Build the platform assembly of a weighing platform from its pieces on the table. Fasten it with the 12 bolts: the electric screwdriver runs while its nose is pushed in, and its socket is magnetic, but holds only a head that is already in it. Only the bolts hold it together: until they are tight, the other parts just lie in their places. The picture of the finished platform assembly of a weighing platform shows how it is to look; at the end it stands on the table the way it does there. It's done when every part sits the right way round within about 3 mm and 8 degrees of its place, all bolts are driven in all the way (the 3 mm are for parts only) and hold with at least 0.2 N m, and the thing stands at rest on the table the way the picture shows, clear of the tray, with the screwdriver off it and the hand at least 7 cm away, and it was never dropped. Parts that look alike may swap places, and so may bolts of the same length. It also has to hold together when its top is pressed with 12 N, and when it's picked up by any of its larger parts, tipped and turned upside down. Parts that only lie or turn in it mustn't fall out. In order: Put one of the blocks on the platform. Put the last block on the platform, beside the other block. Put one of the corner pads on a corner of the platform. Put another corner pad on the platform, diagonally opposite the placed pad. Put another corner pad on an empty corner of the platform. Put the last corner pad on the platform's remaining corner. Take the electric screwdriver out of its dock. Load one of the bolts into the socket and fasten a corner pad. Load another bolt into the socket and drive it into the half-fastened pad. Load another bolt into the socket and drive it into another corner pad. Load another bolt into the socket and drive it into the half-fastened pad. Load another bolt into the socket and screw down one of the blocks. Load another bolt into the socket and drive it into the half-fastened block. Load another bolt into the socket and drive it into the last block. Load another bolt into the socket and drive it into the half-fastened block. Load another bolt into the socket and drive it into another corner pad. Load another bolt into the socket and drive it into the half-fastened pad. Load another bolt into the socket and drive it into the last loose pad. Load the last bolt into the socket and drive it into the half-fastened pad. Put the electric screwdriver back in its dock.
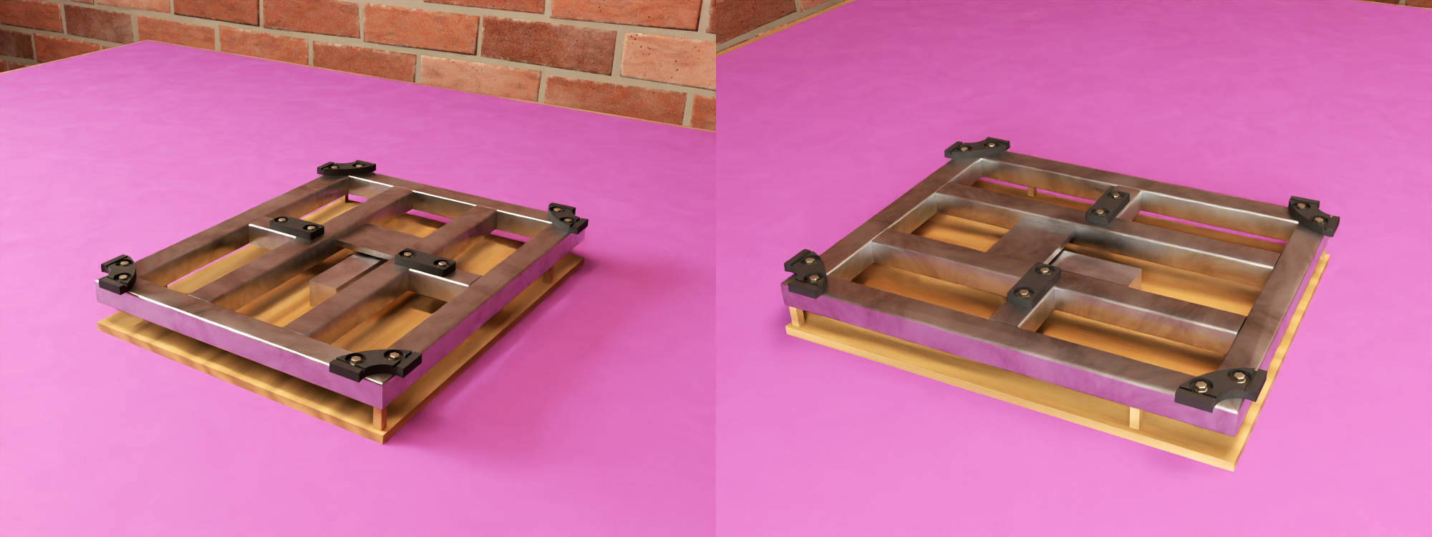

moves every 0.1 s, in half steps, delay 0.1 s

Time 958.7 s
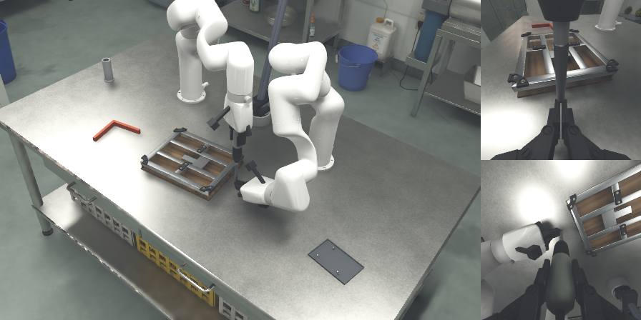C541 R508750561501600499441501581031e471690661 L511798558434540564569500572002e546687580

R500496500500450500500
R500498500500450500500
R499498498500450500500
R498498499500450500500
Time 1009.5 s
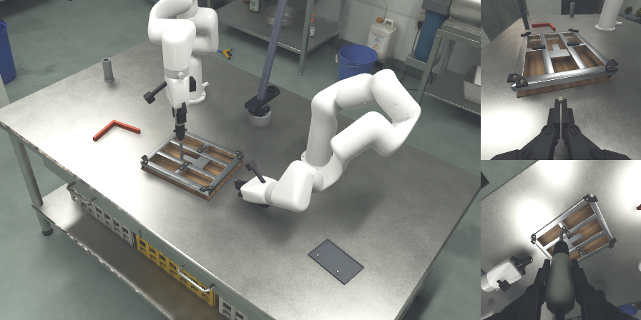C541 R462742577501600499458501591031e458675684 L511798559434540563569500572002e619701555

R589498470498480501500
R592500472500480500500
R594502473500480500500
R592506472500480500500
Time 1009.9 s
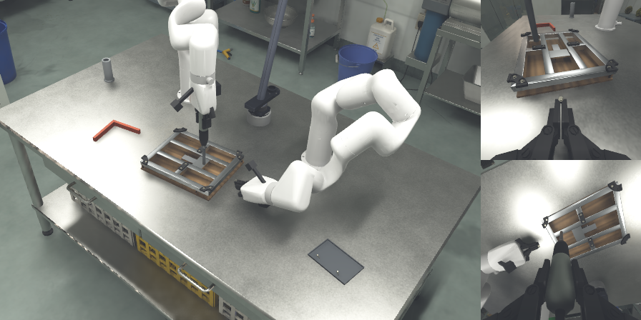C541 R482742571501600499445501583031e461678676 L511798559434540563569500572002e619701555

R592508474500478500500
R585510476499480498500
R573508477498484499500
R547506484498490501500
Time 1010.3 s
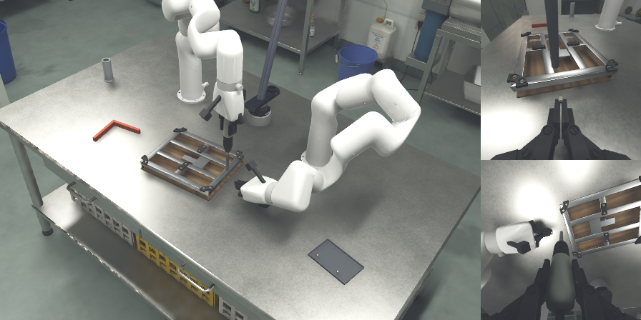C541 R502744565501600499432501574031e467685666 L511798559434540563569500572002e619701555

R527502491500494500500
hold
R502500499
hold
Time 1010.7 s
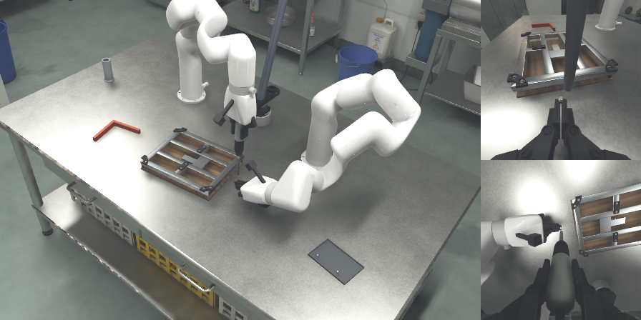C541 R509745563501600499429501570031e470689662 L511798559434540563569500572002e619701555

hold
hold
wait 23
R500498500500496500500
R498500499500488500500
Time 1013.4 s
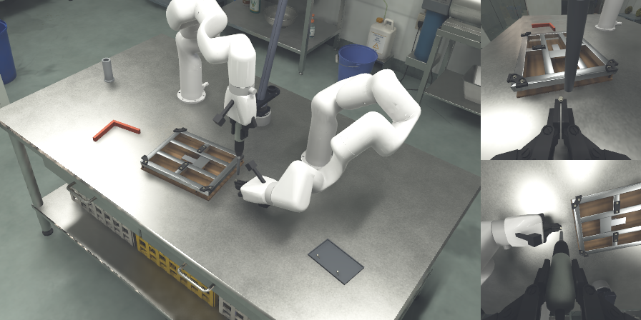C541 R509745563501600499429502570031e470689662 L511798559434540563569500572002e619701555

R497506495500474500500
R494512491500450500500
R494516491500432500500
R496514493500432500500
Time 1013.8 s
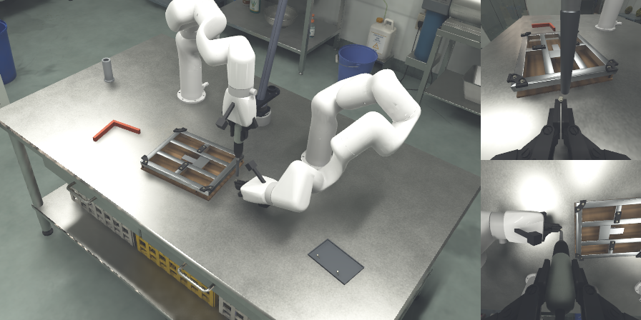C541 R508747562501600500415501553031e470690661 L511798559434540563569500572002e619701555

R499510496500442500500
R500508500500456500500
R498504501500472500500
R500502500500486500500
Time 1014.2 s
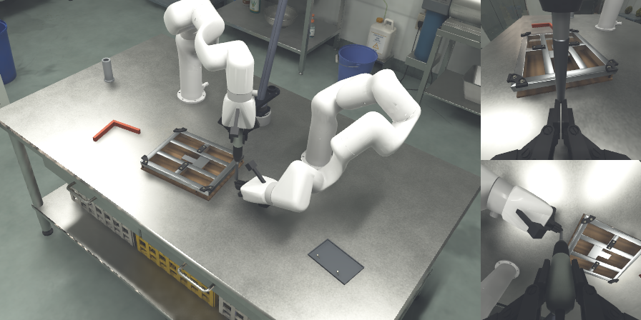C541 R508750560501600500401501512031e468691660 L511798559434540563569500572002e619701555

R502500499500500500500
R502500499500528500500
R500498500500550500500
R501498502500558500500 L500498500
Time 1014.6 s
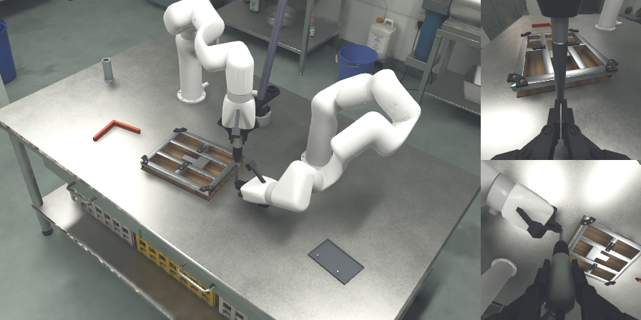C541 R508750560501600500401501515031e468691659 L511799559434540563569500572002e619701555

R499498502500558500500
R499498502500558500500
R498498501500558500500
R498498499500560500500
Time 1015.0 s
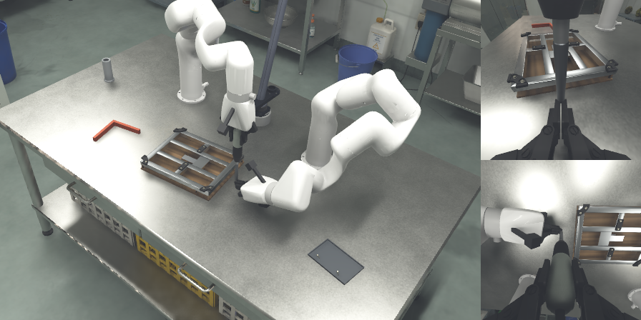C541 R508750561501600499417502556031e469690661 L511798559434540563569500572002e619701555

R498498499500560500500
R500500500501558502500
R501500502501558502500
R501500502501558502500
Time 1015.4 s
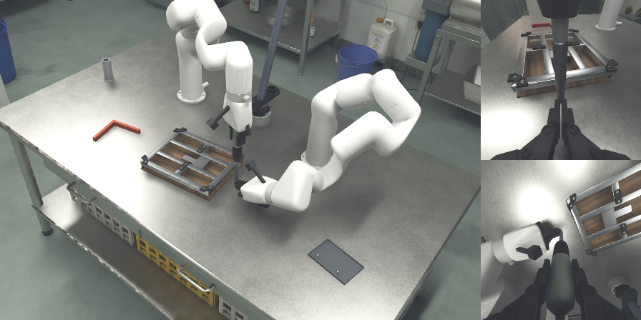C541 R507750561501600499450502587031e471690661 L511798559434540563569500572002e619701555

R500500500500558500500
R500500500500560500500
R502500499501558502500
R502500499501558502500
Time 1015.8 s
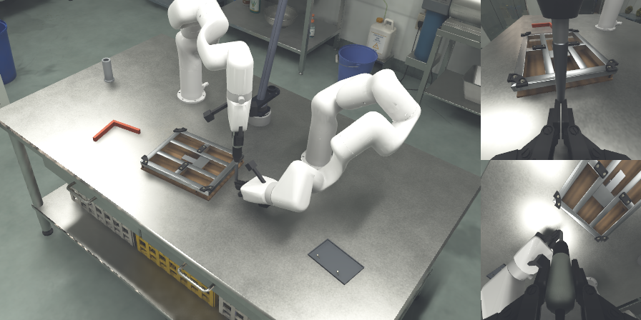C541 R508750561501600498493502600031e472690662 L511798559434540563569500572002e619701555

R500500500500560500500
R498496501500558500500
R500498500500550500500
R501500502500520500500
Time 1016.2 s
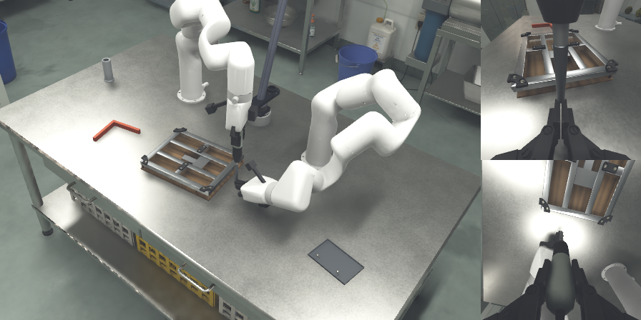C541 R508750561500600499537502593031e474690662 L511798559434540563569500572002e619701555

R501500502500498500500
hold
R500500500500492500500
R500500500500478500500
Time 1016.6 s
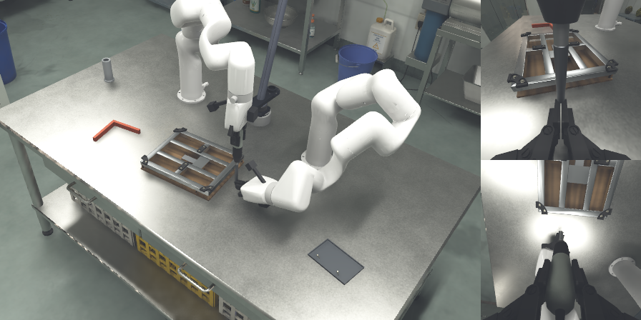C541 R508751561499600498544502590031e474690662 L511798559434540563569500572002e619701555

R500500500500466500500
R500500500500460500500
R500498500502460499500
R500498500502460499500
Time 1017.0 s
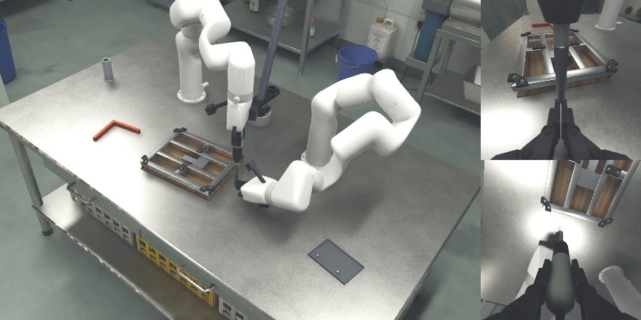C541 R508751561500600498523502597031e473690662 L511798559434540563569500572002e619701555

R500500500500458500500
R500500500500458500500
R500500500500466500500
R500500500500488500500
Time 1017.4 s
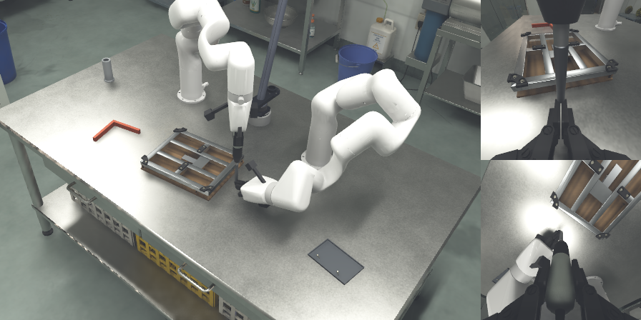C541 R508751561500600498492502600031e472690662 L511798559434540563569500572002e619701555

R500500500500506500500
R500500500500508500500
hold
hold
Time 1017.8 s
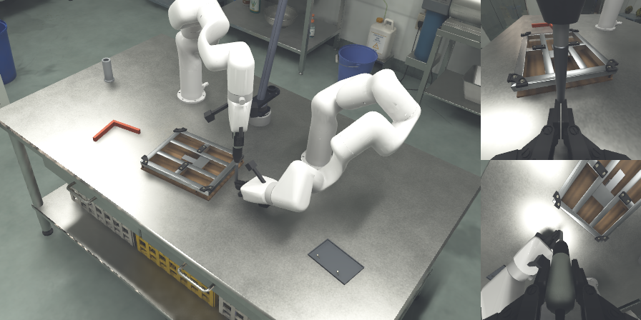C541 R508751561500600498489502599031e472690662 L511798559434540563569500572002e619701555

hold
hold
L500500500500500500514
L500500500500500500508
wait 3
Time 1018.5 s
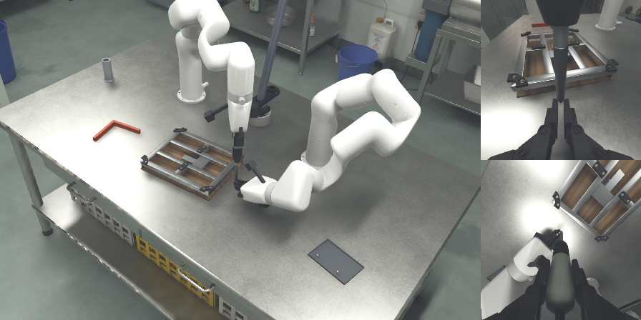C541 R508751561500600499489501599031e472690662 L511798559434541563569500572013e619701555

hold
R500494500 L501500498
R500490500 L508498490
R500484500 L519496478
R500476500 L535492466e505488513
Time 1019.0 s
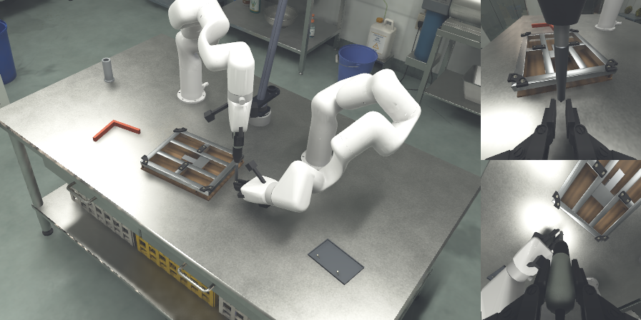C541 R508750561500600498489502599031e472690662 L512798558434540563569500572014e619701555

R500474500 L539492461
R500478500 L531494467
R501486502 L518496483
L508498492
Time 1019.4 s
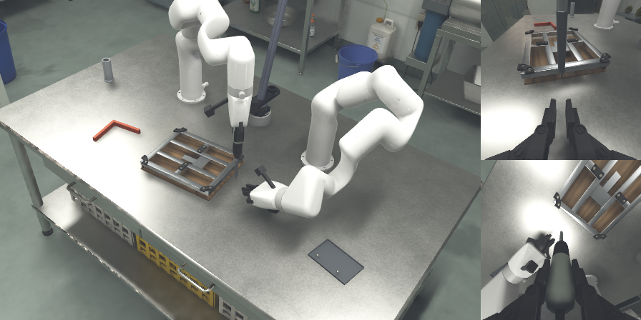C541 R508746561500600498489502599031e473690662 L519797551434541563569500572014e621699558

hold
hold
L500500500
hold
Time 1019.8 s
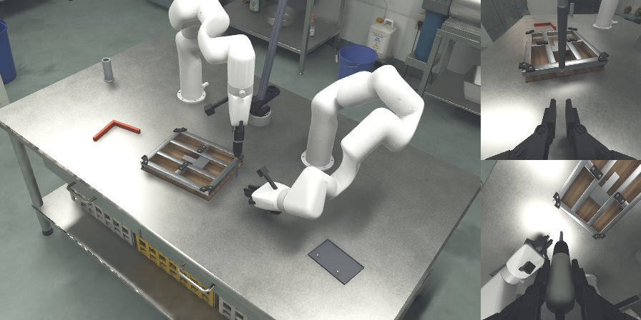C541 R508745561500600498489502599031e473690661 L520796549434541563569500572014e621699558

hold
hold
hold
hold
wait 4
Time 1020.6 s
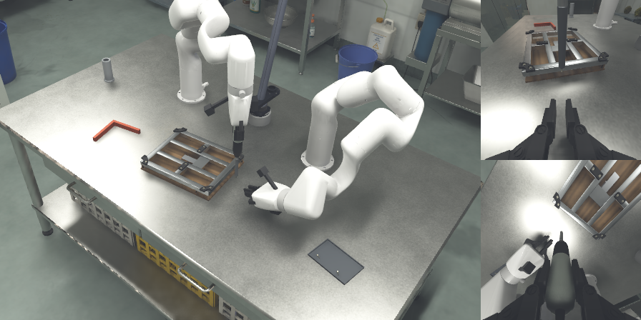C541 R508745561500600498489502599031e473690662 L520796549434540563569500572014e621699558

hold
hold
hold
hold
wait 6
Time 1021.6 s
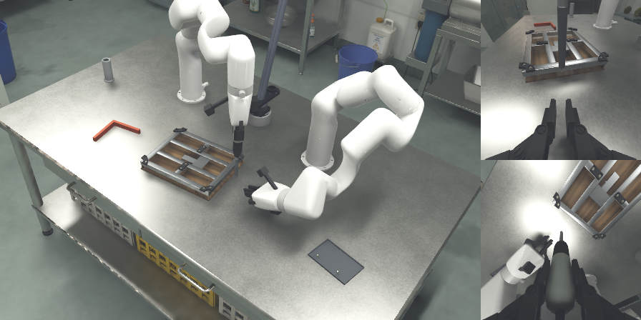C541 R508745561500600498489502599031e473690662 L520796549434540563569500572014e621699558

hold
hold
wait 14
R492498502 L503498495
R483496506 L509496487496502499497
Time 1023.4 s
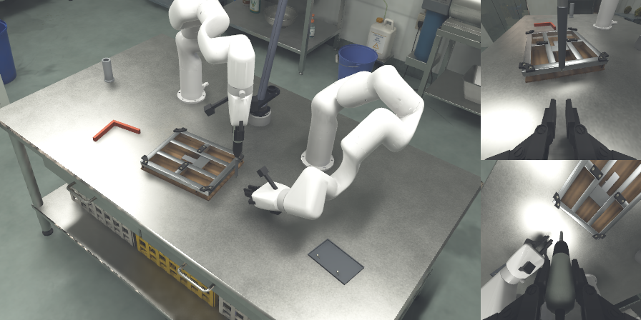C541 R508745561500600498489502599031e473690662 L520796549434540563569500572014e621699558

R462494514 L525494469491506496500
R444494523 L539492453486510495500e488480511
R427492527 L551488435481512492500
R424490532499498498500 L557486432481514492500
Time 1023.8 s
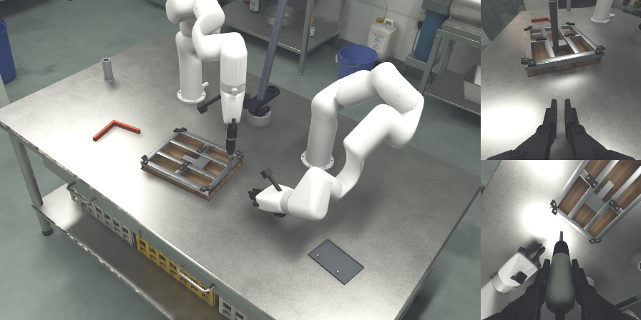C541 R500745564500600498489502599031e469685666 L525795543437546563572503569011e620697560

R418492534 L560486422481516490500e486488504
R417492532 L561490426481516490500
R418496536502500501500 L561488424479518491500
R422494533 L565492425481518490500e489502490
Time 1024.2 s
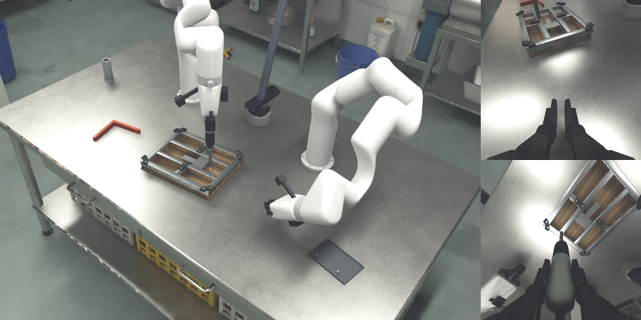C541 R483743571501600498488502599031e463678677 L538792528447559561579508560011e618694561

R420498535502498499500 L562494422481520490500
R420500535 L562498422483518490500e489514480
R416504534500498500500 L564502419483518490500
R417506532 L558504423483520490500e487520474
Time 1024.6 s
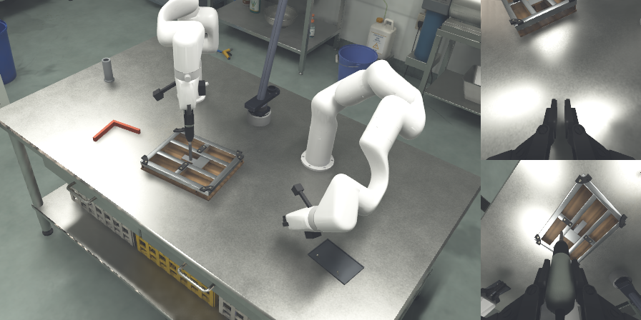C541 R465743579501600499487501599031e459674685 L552791511459570558587510548011e617696559

R417508532 L556506428483520490500
R419508531 L557506425483520490500
R419508531501498502500 L559512427485520489500e484526471
R420512533 L559514427485520489500
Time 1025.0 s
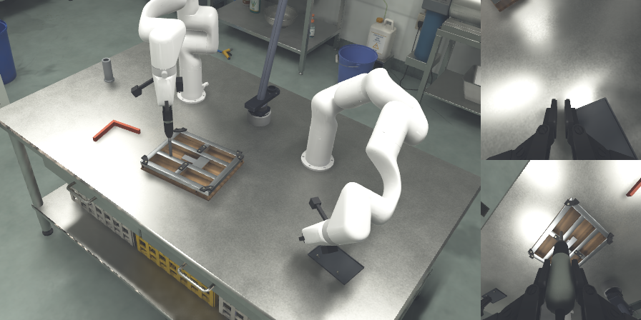C541 R447745586501600498486502599031e457672692 L565792494472580553594509534011e615701553

R428510531 L559516427485520489500
R435508529 L560518429485520489500e480532470
R452506521 L555518432487520489500
R472504511 L546512438489516490500
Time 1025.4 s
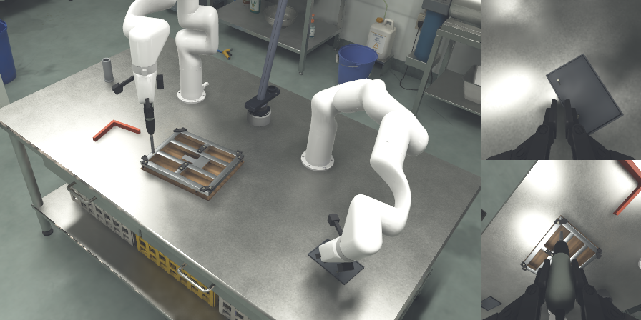C541 R431748592500600499486501599031e455671696 L579795478486587547598505519011e611708547

R493500504500498500500 L532512457492512494500
R496496501 L516508475495508495500
L503504489
hold
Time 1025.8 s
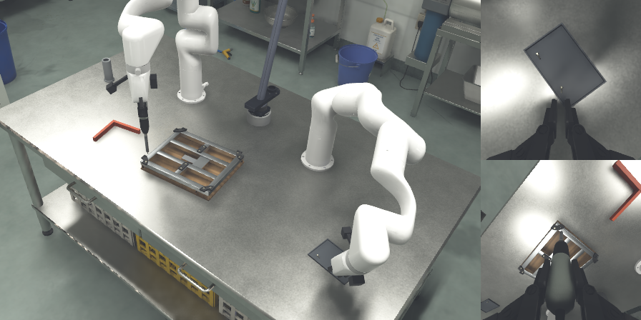C541 R427749594500600499485501599031e455671697 L587798468495590543600501510011e608714542

hold
hold
R500498500
hold
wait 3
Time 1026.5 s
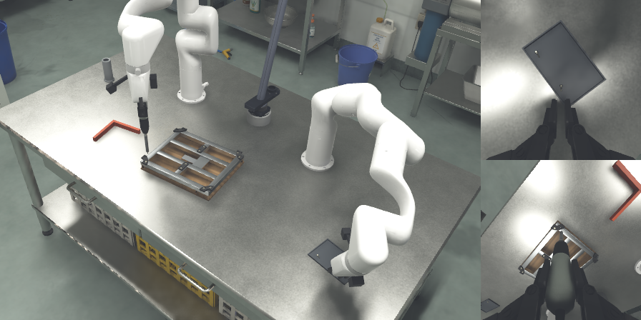C541 R427748594500600499485501599031e455671697 L587798468495590543600501509011e608714542

hold
hold
hold
hold
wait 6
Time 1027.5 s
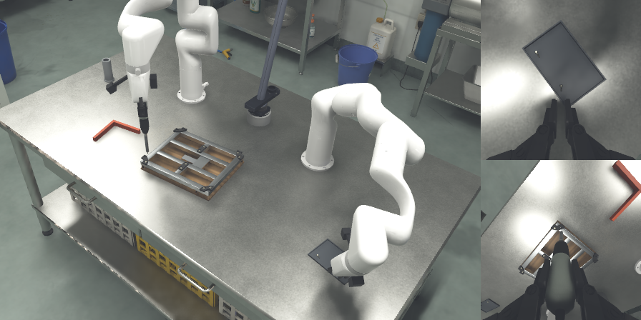C541 R427748594500600499485501599031e455671697 L587798468495590543600501509011e608714542

hold
hold
hold
hold
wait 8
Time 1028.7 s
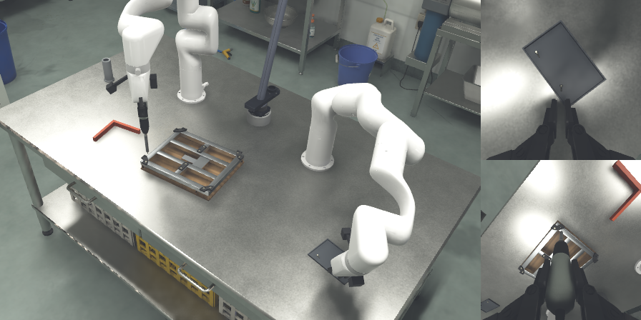C541 R427748594500600499485501599031e455671697 L587798468495590543600501509011e608714542

hold
hold
hold
hold
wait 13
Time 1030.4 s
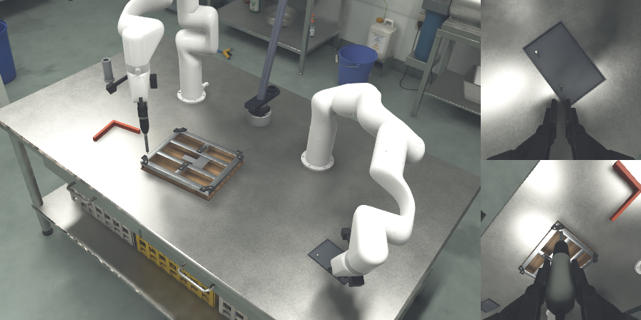C541 R427748594500600499485501599031e455671697 L587798468495590543600501509011e608714542

hold
hold
hold
hold
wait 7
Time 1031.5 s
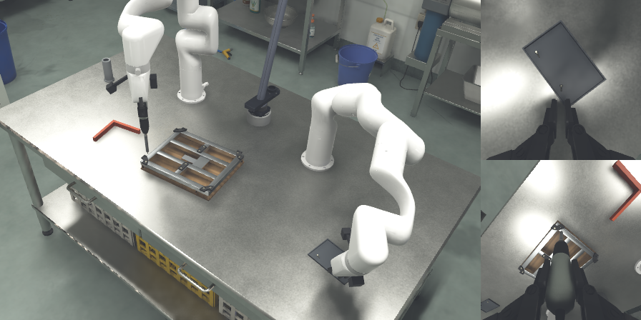C541 R427748594500600499485501599031e455671697 L587798468495590543600501509011e608714542

R498502499 L501500502
R493508496 L500504508
R489512497 L499508521
R489512497 L498510533
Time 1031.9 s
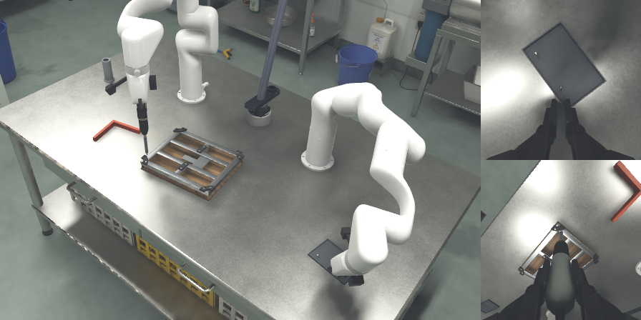C541 R426750593500600499485501599031e455671696 L587798469495590543600501509011e608713543

R493510498 L498512540e517466525
R498510501 L498514540
R499504498 L497516530
R499504498 L502516516
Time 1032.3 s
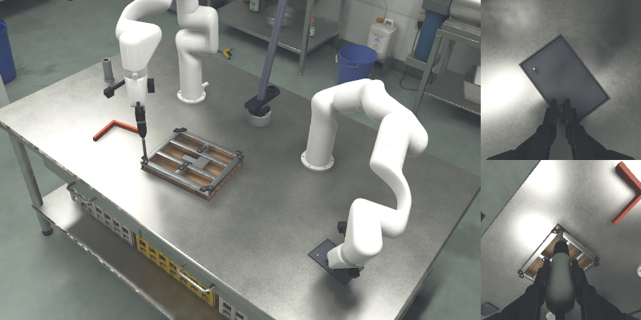C541 R425752593500600499485501599031e454671695 L586801478496590543600501509011e612707547

R500504500 L498512507
R501504502 L501510502
L500510500
L500508500
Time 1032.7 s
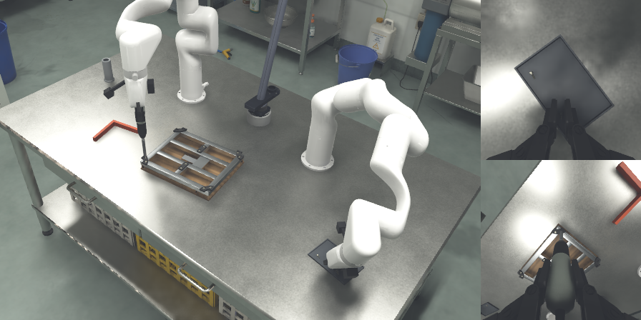C541 R425753593500600499485501599031e454671694 L586804479495590543600501509011e613707548

L500506500
L500506500
hold
hold
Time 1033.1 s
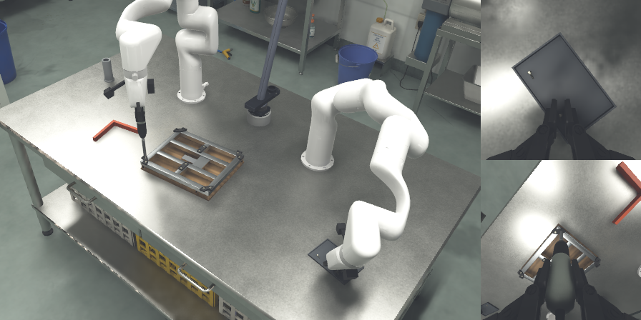C541 R425753593500600498485502599031e454671695 L586805479495590543600501509011e613707547

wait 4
L500504500
L498506499
R502504499
L498508501498500501495
L500508500498500501495
L500508500500500500495
